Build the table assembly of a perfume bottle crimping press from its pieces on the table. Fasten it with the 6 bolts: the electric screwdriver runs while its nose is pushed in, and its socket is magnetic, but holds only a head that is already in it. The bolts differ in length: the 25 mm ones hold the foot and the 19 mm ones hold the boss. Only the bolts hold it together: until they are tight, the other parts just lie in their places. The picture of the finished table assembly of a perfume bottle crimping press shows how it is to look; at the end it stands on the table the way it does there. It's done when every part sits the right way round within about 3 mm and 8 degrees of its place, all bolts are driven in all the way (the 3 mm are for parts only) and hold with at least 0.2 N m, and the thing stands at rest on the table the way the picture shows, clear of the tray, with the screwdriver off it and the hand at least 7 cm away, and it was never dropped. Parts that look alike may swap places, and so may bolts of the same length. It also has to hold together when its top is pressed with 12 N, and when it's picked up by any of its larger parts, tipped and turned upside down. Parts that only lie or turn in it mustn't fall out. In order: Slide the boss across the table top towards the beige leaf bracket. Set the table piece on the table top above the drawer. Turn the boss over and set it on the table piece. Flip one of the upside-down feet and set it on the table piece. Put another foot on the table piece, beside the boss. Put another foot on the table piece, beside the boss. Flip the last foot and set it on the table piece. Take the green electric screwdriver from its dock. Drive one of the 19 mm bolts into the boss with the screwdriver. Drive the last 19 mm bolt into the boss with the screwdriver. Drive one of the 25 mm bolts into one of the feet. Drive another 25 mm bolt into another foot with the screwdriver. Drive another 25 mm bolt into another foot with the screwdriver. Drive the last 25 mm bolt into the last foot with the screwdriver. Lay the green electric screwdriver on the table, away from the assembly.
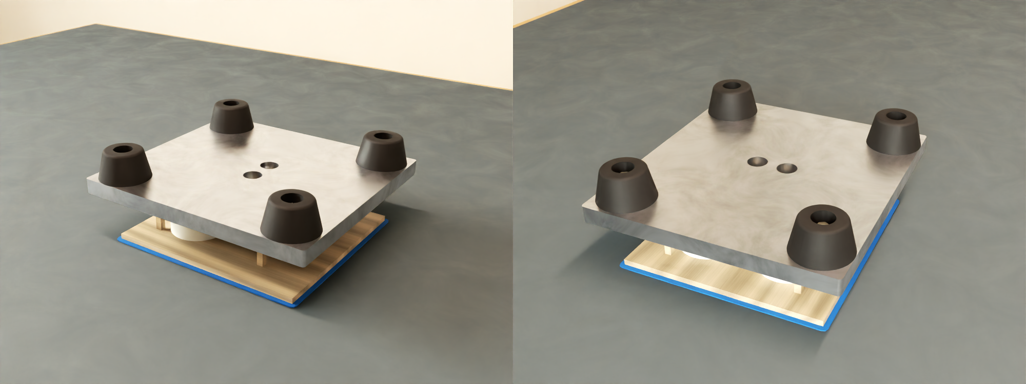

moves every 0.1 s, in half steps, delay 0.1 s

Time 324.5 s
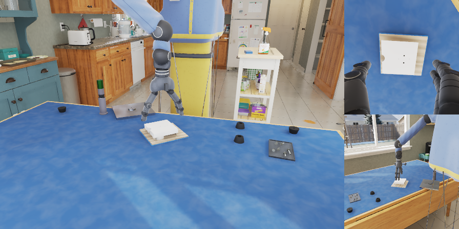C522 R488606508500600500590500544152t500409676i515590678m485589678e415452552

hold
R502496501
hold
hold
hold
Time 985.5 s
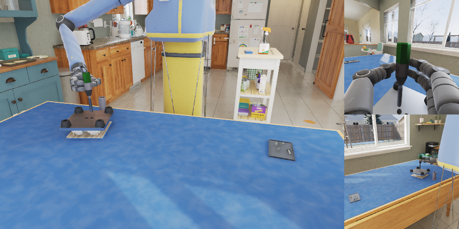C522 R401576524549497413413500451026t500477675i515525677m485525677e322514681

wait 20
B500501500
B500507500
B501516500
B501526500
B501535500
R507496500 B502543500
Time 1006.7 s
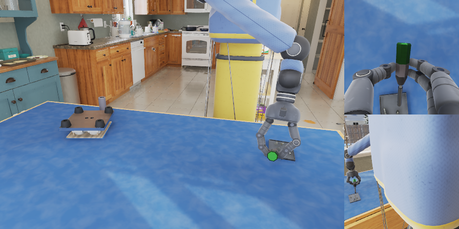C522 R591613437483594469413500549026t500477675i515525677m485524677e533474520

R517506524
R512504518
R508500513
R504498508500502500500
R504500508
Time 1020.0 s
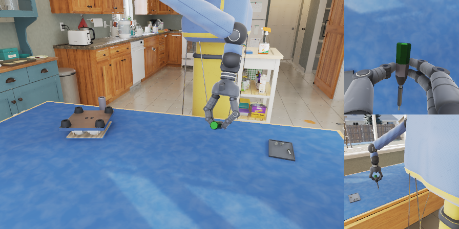C522 R542604479484594470413501550026t500477675i515525677m485524677e470466538

B498439499
B498441499
B498443500
B498446500
B498450500
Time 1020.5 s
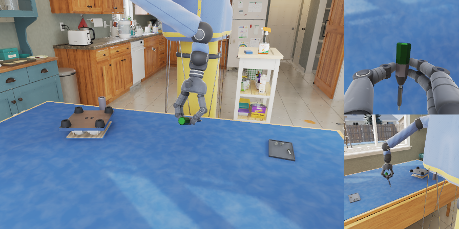C522 R512604489484594470413501550026t500477675i515525677m485524677e440466548

B498455500
B498462499
B499468499
B499475500
B499483500
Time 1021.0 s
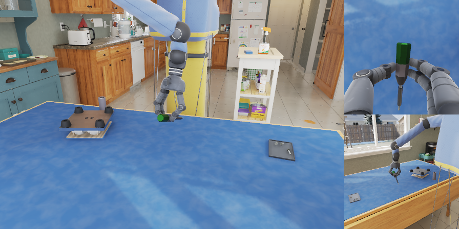C522 R493604495484594470413501550026t500477675i515525677m485524677e422466554

B499490500
hold
hold
hold
hold
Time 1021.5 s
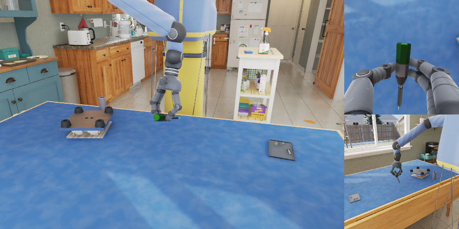C522 R491604496483594470413500550026t500477675i515525677m485524677e419466555

hold
hold
hold
hold
hold
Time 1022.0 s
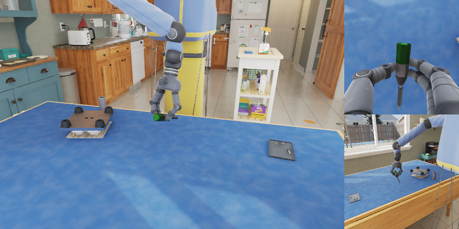C522 R491604496484594470413501550026t500477675i515525677m485524677e419466555

hold
hold
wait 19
R501494503499504497500
R491488506501514491500
R480484511502526482500
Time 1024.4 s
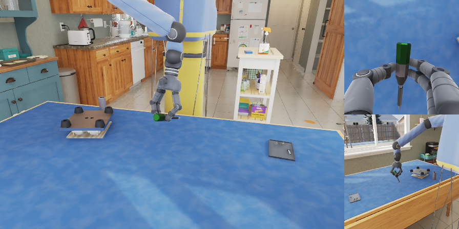C522 R491603496484594470414502552026t500477675i515525677m485524677e417466556

R473478515503536475500
R468476519503544471500
R465474519504546469500
R463476518504546469500
R464474517504546469500
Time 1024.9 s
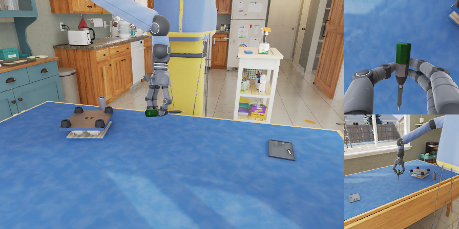C522 R482598500498597477442518579026t500477675i515525677m485525677e393470564

R466474518506544470500
R465472519508544471500
R463472518508546471500
R464474517509546470500e421522558
R464476517510546471500
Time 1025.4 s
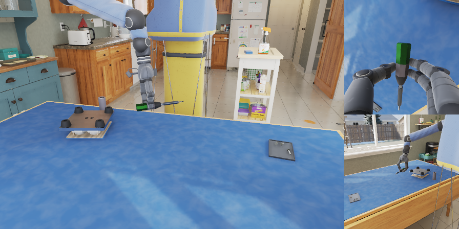C522 R473592505516597479486523596026t500477675i515525677m485525677e370475579

R466476521510546471500
R468478522510544471500
R465474519512544472500
R465474519512544472500
R466476518513544470500
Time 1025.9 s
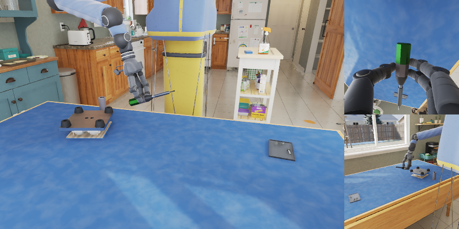C522 R463586510532592479532510594026t500477675i515525677m485524677e352482596

R466476521515544471500
R466476518515544471500e449520567
R468476519515544471500
R466478521516542470500
R466476521518542471500
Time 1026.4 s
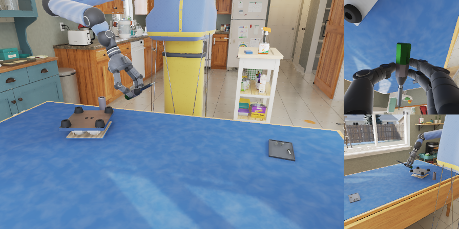C522 R454580515546585475568485572026t500477675i515525677m485524677e338488614

R465478519519542469500
R463478518519542469500
R464478521519540469500
R465478522517540468500e465514578
R465480522517540468500
